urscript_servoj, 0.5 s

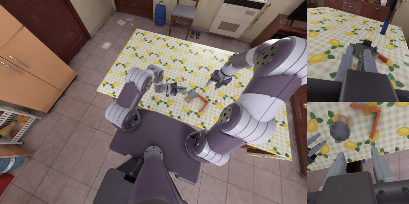R joints 5 26 12 101 0 40 0, 461 -225 292, 1 0 -100, -8 -100 0, 50. L joints -11 69 46 57 -62 -82 6, 471 -85 132, 32 -95 -7, -95 -32 0, 21. Torso joints 794. Base. Camera -3 19 884, 35 13 -93, 35 -94 0
servoj([0.0869, 0.4614, 0.2104, 1.7714, -0.0015, 0.6935, -0.0011]) # right
rq_move(120) # right
servoj([-0.1838, 1.2129, 0.8102, 0.9911, -1.0781, -1.4379, 0.1083]) # left
rq_move(199) # left
set_torso([0.794])
set_base([0.000, 0.000, 0.0000])

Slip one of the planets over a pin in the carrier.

servoj([-0.1883, 0.7351, 1.0175, 1.4563, -0.5490, -1.1625, -0.0469]) # left
rq_move(140) # left
